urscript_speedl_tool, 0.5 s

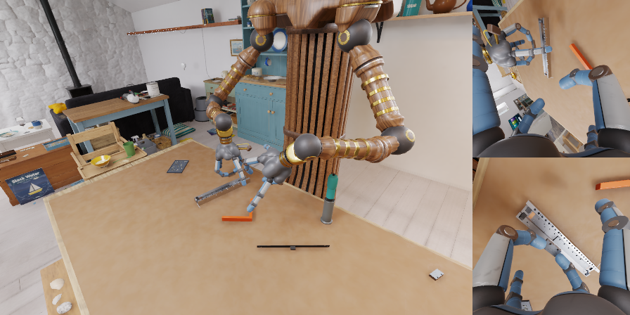R -74 655 999, 5 100 -4, -83 2 -56, 32, tips 0 -27 163, 116 0 177, 0 25 164, -116 0 177. L 44 521 766, -52 68 51, 80 61 1, 48, tips 0 34 163, 145 0 158, 0 -34 163, -146 0 157. Base. Camera 737, -4 49 87, 100 7 0

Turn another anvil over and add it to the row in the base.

speedl(in_tool([0.002, -0.007, 0.058, -0.03, -0.08, 0.00]), a=5) # right
rq_move(232) # right
set_thumb([0.000, 0.000, 0.000]) # right
set_index([0.000, 0.000, 0.000]) # right
set_middle([0.000, 0.000, 0.000]) # right
set_ring([0.000, 0.000, 0.000]) # right
speedl(in_tool([-0.106, 0.133, -0.148, -0.51, -0.46, -0.51]), a=5) # left
rq_move(192) # left
set_thumb([0.000, 0.000, 0.000]) # left
set_index([0.000, 0.000, 0.000]) # left
set_middle([0.000, 0.000, 0.000]) # left
set_ring([0.000, 0.000, 0.000]) # left
set_base([0.000, 0.000, 0.000])
